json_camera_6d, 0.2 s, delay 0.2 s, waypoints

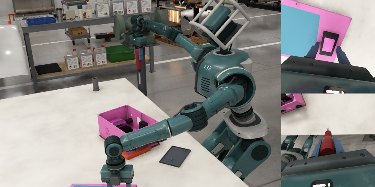R -12 -210 1869, 3 93 36, -55 -28 78, 34. L -74 376 1196, 10 92 37, 98 -4 -17, 56. Base. Camera 833, -5 -93 -38
{"right": {"position": [-0.012, -0.210, 1.869], "rotation": [-0.832, 0.220, -0.510, -0.555, -0.281, 0.783], "gripper": 0.034}, "left": {"position": [-0.074, 0.376, 1.196], "rotation": [0.144, -0.378, 0.914, 0.985, -0.037, -0.170], "gripper": 0.056}, "base": [0.000, 0.000, 0.000]}

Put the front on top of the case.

{"right": {"position": [-0.011, -0.212, 1.868], "rotation": [-0.833, 0.214, -0.511, -0.553, -0.281, 0.784], "gripper": 0.000}, "left": {"position": [-0.073, 0.385, 1.200], "rotation": [0.144, -0.378, 0.915, 0.985, -0.035, -0.169], "gripper": 0.056}, "base": [0.000, 0.000, 0.000]}
